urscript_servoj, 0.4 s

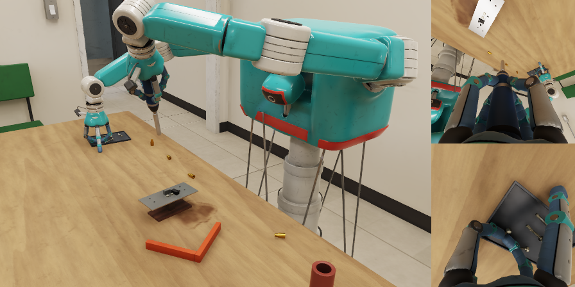R joints 58 71 -80 61 100 -63 -165, 483 -565 761, 0 0 -100, -96 27 0, 0, tips 0 -6 110, 90 0 113, 0 6 110, -91 0 113. L joints 101 19 -69 51 -57 89 55, 490 -57 1070, -29 -41 -87, 96 -7 -28, 23, tips 0 18 123, 19 0 122, 0 -19 122, -18 0 123. Torso joints 414. Base. Camera 860 783 1315, -51 -77 -38, -83 55 1
servoj([1.0072, 1.2336, -1.4014, 1.0575, 1.7441, -1.1040, -2.8784]) # right
rq_move(255) # right
set_thumb([0.000, -0.006, 0.110]) # right
set_index([0.090, 0.000, 0.113]) # right
set_middle([0.000, 0.006, 0.110]) # right
set_ring([-0.091, 0.000, 0.113]) # right
servoj([1.7668, 0.3372, -1.1970, 0.8858, -0.9963, 1.5563, 0.9556]) # left
rq_move(208) # left
set_thumb([0.000, 0.018, 0.123]) # left
set_index([0.019, 0.000, 0.122]) # left
set_middle([0.000, -0.019, 0.122]) # left
set_ring([-0.018, 0.000, 0.123]) # left
set_torso([0.414])
set_base([0.000, 0.000, 0.0000])

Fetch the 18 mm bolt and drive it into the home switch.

servoj([1.0149, 1.2460, -1.3974, 1.0713, 1.7428, -1.1157, -2.8736]) # right
set_thumb([0.000, -0.002, 0.108]) # right
set_index([0.086, 0.000, 0.116]) # right
set_middle([0.000, 0.001, 0.107]) # right
set_ring([-0.086, 0.000, 0.117]) # right
servoj([1.7677, 0.3385, -1.1964, 0.8866, -0.9954, 1.5570, 0.9562]) # left
rq_move(237) # left
set_thumb([0.000, -0.011, 0.103]) # left
set_index([-0.021, 0.003, 0.086]) # left
set_middle([0.000, 0.021, 0.085]) # left
set_ring([0.022, 0.003, 0.089]) # left
set_base([0.000, 0.000, 0.0005])
